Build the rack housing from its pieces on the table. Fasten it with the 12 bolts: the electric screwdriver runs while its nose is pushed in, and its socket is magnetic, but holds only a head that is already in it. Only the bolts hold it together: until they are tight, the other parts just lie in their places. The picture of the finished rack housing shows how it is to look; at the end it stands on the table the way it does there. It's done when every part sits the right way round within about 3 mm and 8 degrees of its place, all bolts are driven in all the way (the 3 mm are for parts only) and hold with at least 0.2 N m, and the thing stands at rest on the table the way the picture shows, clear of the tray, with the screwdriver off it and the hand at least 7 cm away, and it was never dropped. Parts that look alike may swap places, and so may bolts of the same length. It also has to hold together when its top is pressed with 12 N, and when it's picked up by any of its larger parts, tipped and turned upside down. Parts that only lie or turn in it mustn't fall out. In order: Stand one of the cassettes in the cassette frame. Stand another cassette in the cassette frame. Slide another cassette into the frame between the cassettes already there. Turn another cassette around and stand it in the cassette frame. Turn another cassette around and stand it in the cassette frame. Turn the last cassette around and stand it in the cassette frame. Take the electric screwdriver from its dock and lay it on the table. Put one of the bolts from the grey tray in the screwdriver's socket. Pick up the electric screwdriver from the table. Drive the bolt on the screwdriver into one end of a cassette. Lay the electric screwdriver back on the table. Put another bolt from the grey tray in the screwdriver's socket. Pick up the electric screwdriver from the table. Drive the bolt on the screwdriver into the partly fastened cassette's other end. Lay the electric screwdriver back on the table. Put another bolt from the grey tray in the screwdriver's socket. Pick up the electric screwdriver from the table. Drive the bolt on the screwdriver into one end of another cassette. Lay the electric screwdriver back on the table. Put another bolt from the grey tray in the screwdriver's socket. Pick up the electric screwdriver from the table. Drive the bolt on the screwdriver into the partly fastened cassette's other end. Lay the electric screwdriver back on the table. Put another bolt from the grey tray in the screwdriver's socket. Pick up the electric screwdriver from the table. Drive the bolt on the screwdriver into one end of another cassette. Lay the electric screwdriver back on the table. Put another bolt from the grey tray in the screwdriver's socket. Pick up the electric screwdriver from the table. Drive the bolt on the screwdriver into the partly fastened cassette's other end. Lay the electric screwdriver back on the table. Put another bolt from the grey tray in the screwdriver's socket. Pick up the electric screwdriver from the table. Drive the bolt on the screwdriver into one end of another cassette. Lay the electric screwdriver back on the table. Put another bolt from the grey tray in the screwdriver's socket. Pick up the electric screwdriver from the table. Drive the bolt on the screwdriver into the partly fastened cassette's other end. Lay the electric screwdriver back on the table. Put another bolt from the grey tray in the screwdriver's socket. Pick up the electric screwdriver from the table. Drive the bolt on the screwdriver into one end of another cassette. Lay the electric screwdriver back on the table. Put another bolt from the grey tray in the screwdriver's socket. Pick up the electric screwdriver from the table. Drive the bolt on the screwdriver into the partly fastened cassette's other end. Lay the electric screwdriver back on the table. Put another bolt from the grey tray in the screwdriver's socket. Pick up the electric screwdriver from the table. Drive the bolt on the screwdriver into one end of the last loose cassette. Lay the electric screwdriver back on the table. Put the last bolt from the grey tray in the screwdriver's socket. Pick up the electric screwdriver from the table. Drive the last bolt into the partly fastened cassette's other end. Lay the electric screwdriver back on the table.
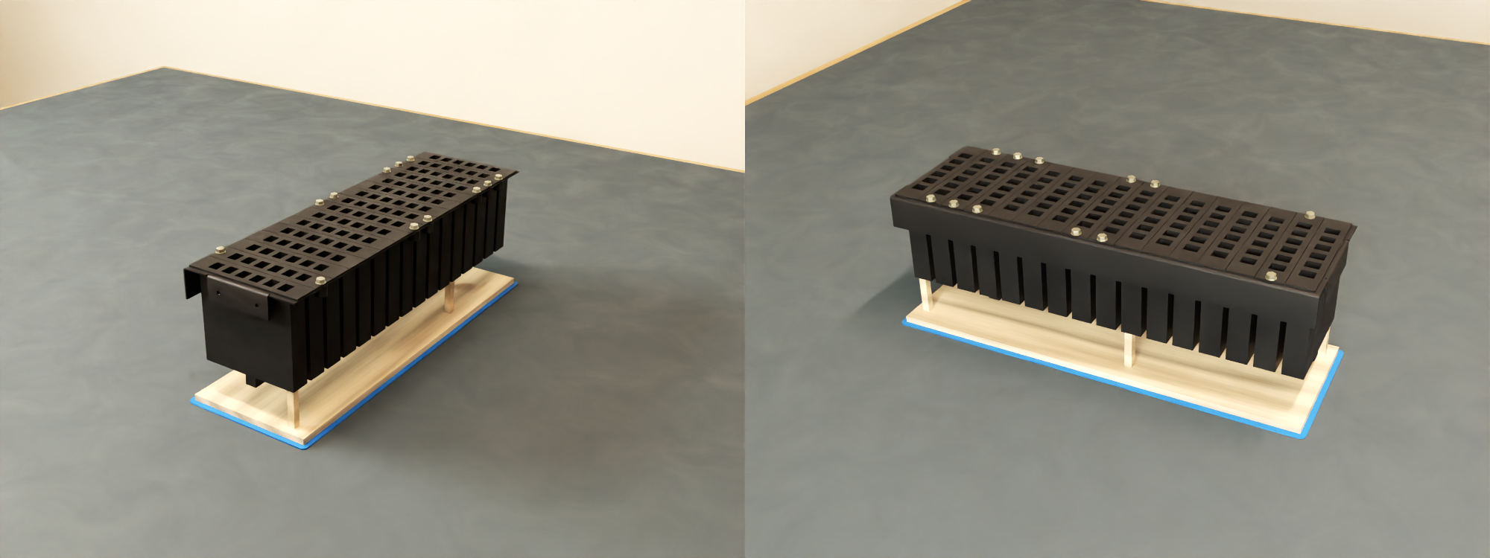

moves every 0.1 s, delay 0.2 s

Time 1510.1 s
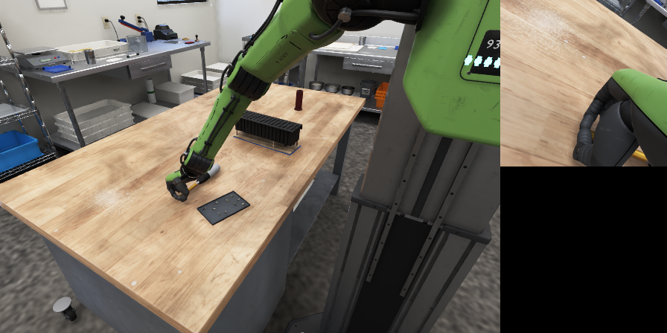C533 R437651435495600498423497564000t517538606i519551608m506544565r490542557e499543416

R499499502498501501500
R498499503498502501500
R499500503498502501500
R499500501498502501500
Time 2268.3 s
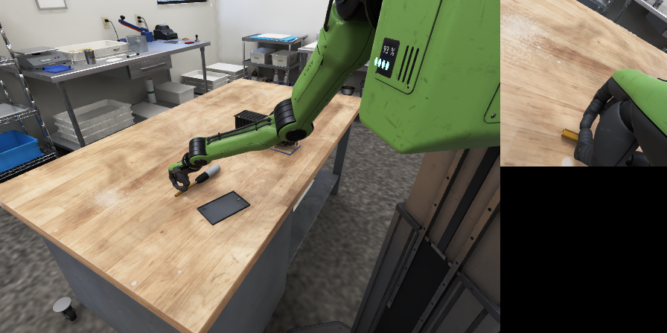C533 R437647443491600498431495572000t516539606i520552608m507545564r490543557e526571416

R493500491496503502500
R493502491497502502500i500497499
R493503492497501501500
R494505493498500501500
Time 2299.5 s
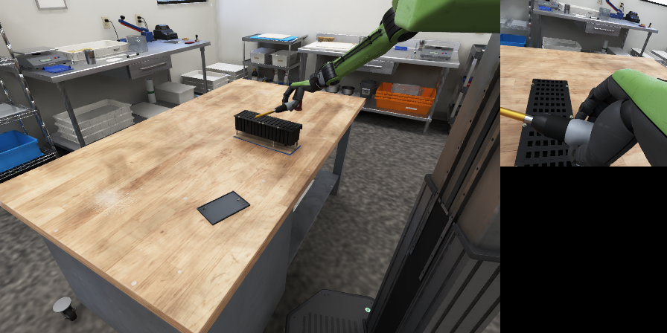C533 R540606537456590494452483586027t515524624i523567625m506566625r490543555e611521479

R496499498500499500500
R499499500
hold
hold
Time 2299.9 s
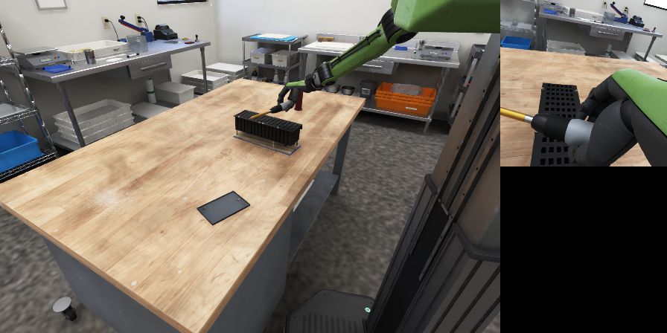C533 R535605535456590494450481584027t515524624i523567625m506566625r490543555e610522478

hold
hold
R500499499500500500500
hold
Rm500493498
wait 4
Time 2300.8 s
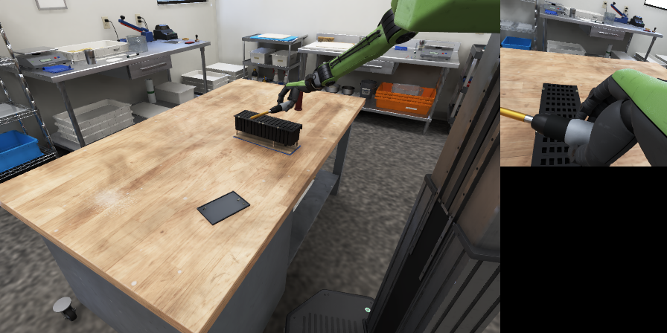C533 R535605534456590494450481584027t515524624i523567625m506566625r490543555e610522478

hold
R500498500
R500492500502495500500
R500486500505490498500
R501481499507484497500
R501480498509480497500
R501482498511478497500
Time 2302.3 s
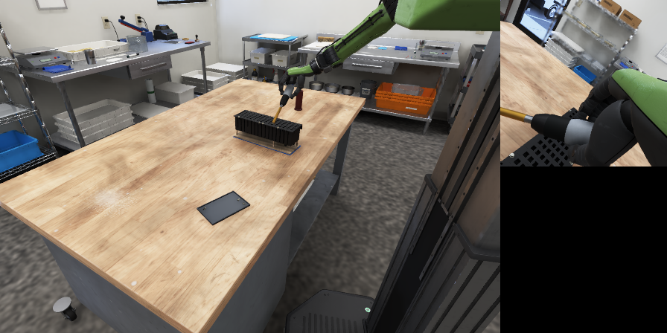C533 R538591534467594505408467521027t515524624i523567625m506566625r490543555e611507487

R504490501516481502500
R504489501516482502500
R504489501516482503500
R504489501516482504500
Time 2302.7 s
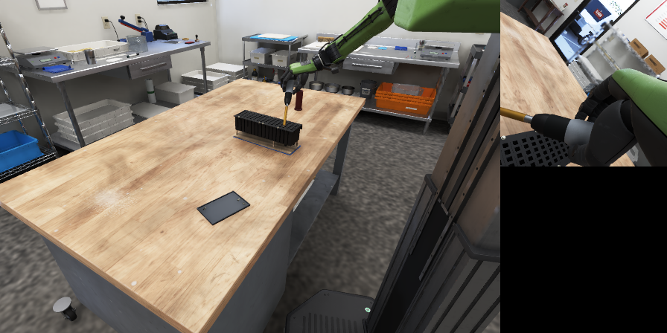C533 R540587536463591518408465486027t515524624i523567625m506566625r490543555e611505488

R505488501517482504500
R506488501517482504500
R506488501517483505500
R506489501517484506500
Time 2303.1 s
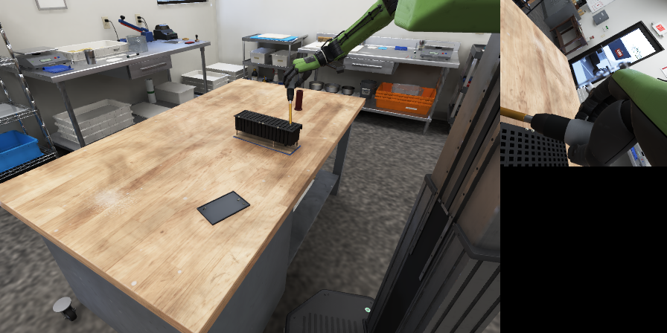C533 R541583537452583528418468453027t515524624i523567625m506566625r490543555e610504489

R505490500518485507500i499490497
R505492500519486507500
R504495499520487507500
R504499498518490507500
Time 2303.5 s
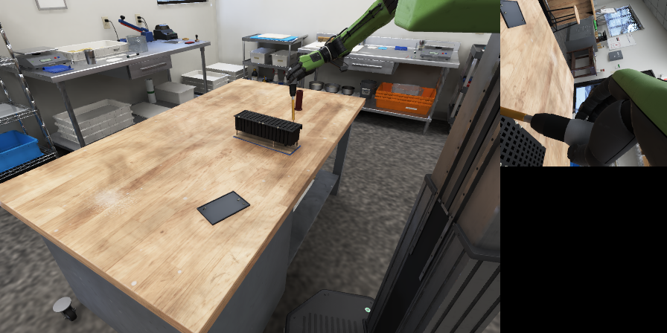C533 R543578538437570535435478427027t515524624i523567625m506566625r490543555e610503489

R504503497516493506500
R503505497512495504500
R502505497509498502500
R501503498505499501500m500493497
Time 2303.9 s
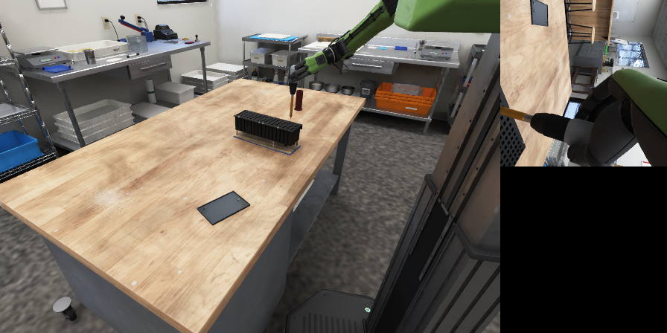C533 R545577537425552541449494414027t516524624i523567625m506566625r490543555e611505488

hold
hold
hold
hold
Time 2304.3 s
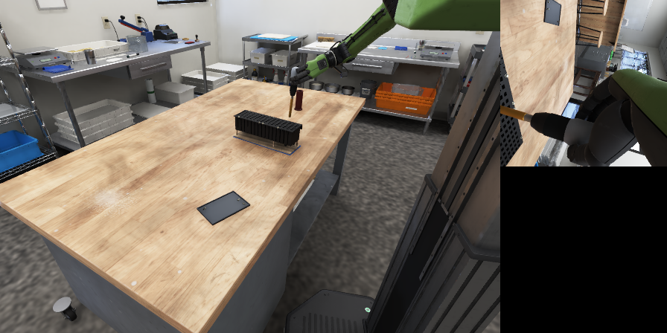C533 R545578537423547544451501413027t516524624i523567625m506566625r490543555e612506487

R500499500t500519495
hold
hold
hold
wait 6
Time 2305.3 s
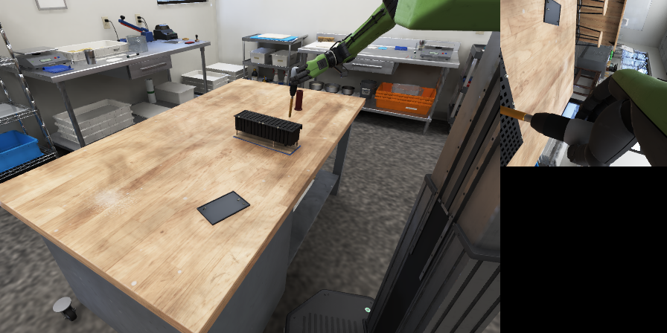C533 R545578537423547544451500413027t516524624i523567625m506566625r490543555e611506487

R501501499500500498500
R501503498500500497500
R501503498499500497500
R501503498499500497500
R501502499
R500501499500501499500
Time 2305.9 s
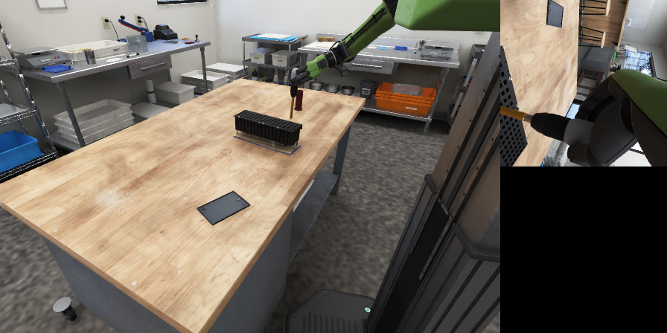C533 R546579536425550543451501413027t516524624i523567625m506566625r490543555e612505487

R500501499500501500500
R500500499
hold
hold
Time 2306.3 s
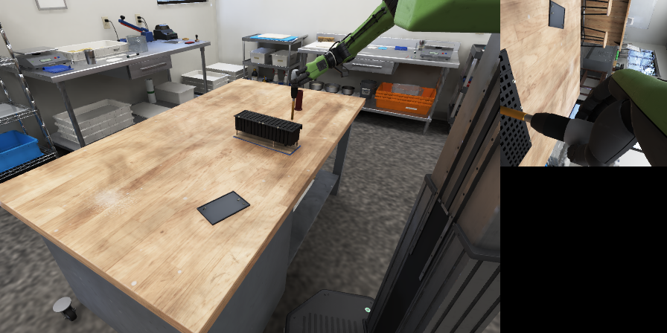C533 R546581536426552544450502413027t516524624i523567625m506566625r490543555e612505488

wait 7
R500500499
R500502499500501500500
R500503499500502500500t500519495
R500503500500502500500
hold
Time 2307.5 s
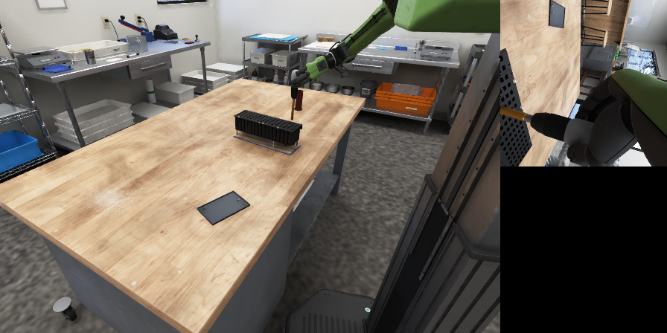C533 R546581536427552544449502414027t516524624i523567625m506566625r490543555e612505487

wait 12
Rt501527491i499486496m500489496
R501500499t502533488i498483495m499486495
R501501499500501500500t502535487i498481494m499484494
hold
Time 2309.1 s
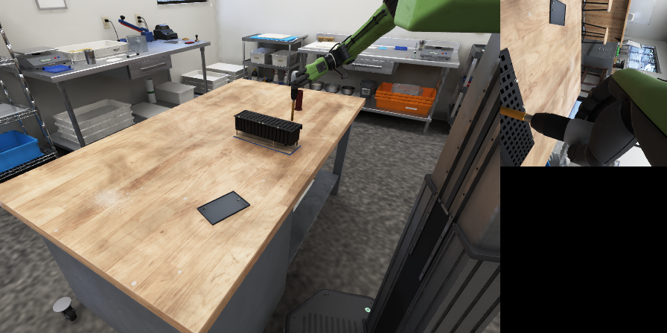C533 R546582536427552546448502415027t516525624i524567625m506566625r490543555e612506487

R500501500500501500500
R500501500500501500500t502535486
R499502499500501500500
R499503499500501500500t503535486
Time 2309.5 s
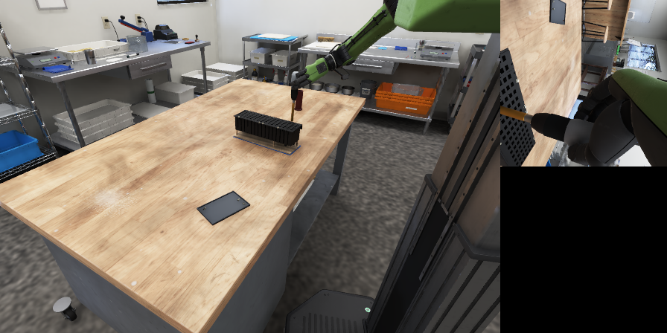C533 R546583536428551546447502415026t515525624i525566625m506565625r490543555e613507487

R499503500500501500500
R500503501500501500500
R500503500
R500503500500501500500
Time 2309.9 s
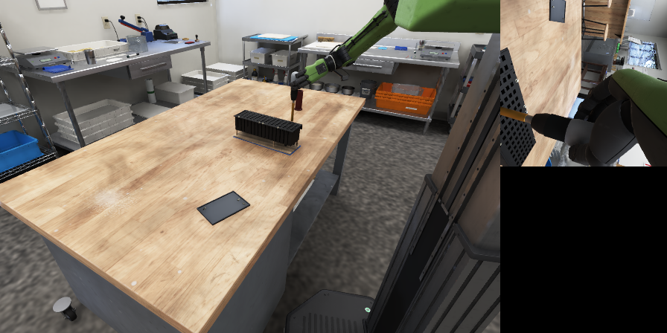C533 R546583536428551547446501416026t514525624i525566625m506565625r490543555e613507486

R500503500t505535486
R501503500500501499500
hold
R501503501t505534486
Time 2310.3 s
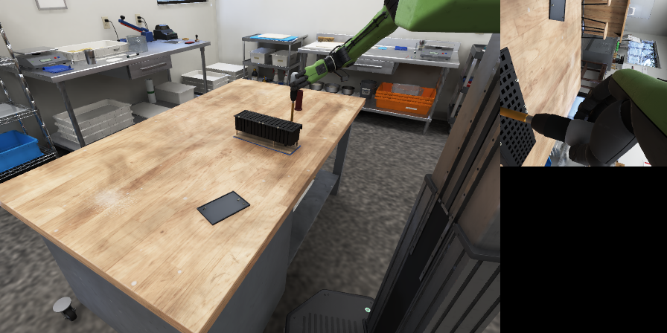C533 R545583536428551548445501416026t514525624i524566625m506565625r490543555e613508486

hold
R500503501500501500500
hold
hold
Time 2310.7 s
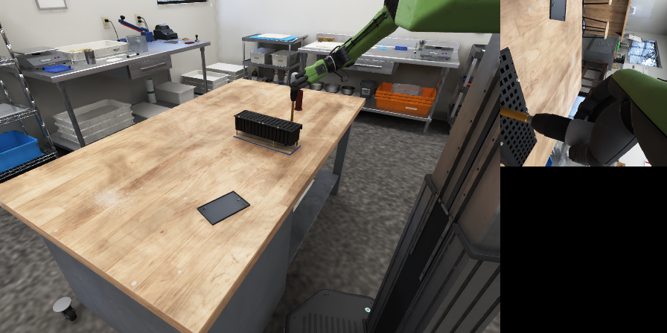C533 R545584536429551548445501417026t514525624i524566625m506565625r490543555e613508486

R501503500500501499500
Rt506535487
hold
R502503501
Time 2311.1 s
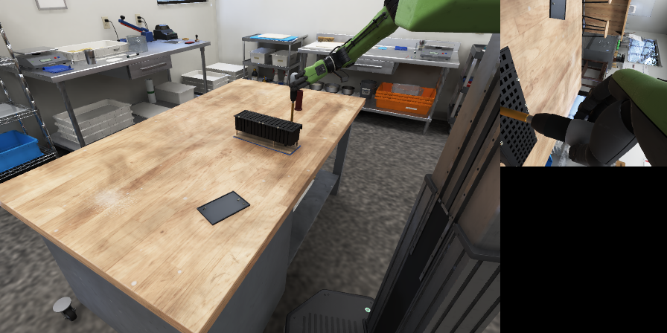C533 R545584536429551549444501417026t514525624i524566625m506565625r490543555e613508486

Rt506535486
hold
R501503500i497481494
R502504500
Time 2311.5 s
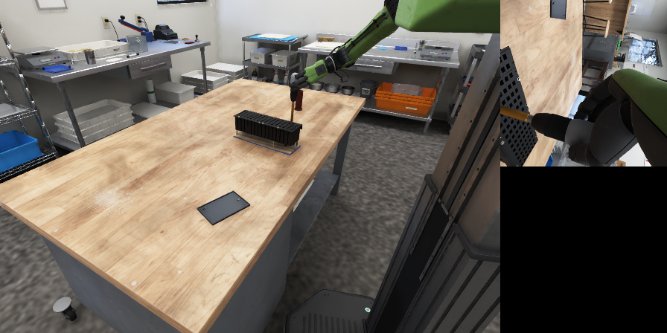C533 R545584536429551549444502417026t515525624i524566625m506565625r490543555e613508486

hold
R501504499500501500500
R501504499
R501504500
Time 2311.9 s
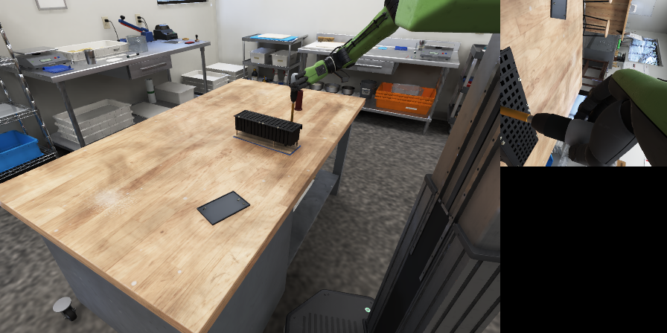C533 R546584536429551549444502417026t515525624i524566625m506565625r490543555e613509486

R501504501500501499500
hold
Rt507535487
hold
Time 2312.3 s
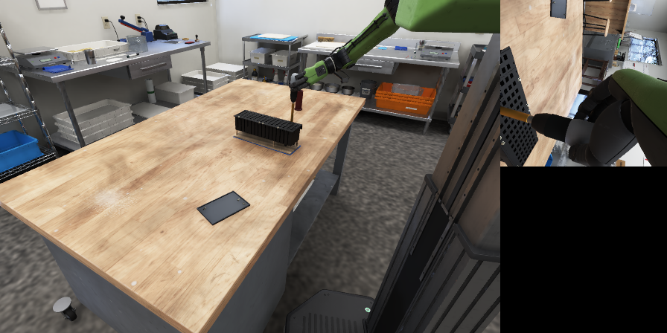C533 R546585536429551550443502418026t514525624i524566625m506565625r490543555e613509485

hold
Rt507535486
hold
hold
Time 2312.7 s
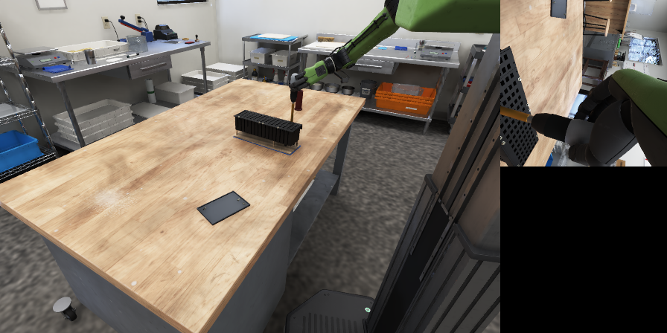C533 R546585536430551550443502418026t515525624i524566625m506565625r490543555e613509485

hold
hold
hold
Rt510536486m500487495
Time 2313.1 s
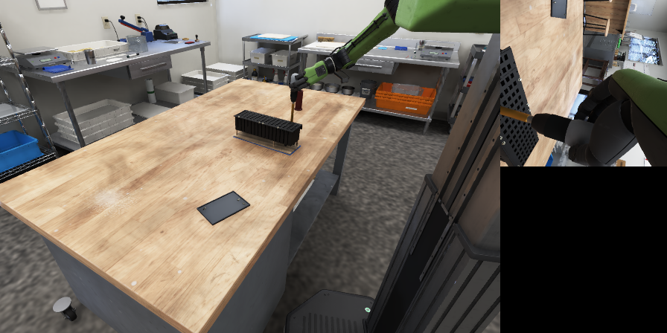C533 R546585536429551550443502418026t512524624i524565625m506564625r490543555e613509485

R501503500
hold
Rt509537486
R501503500499501499500
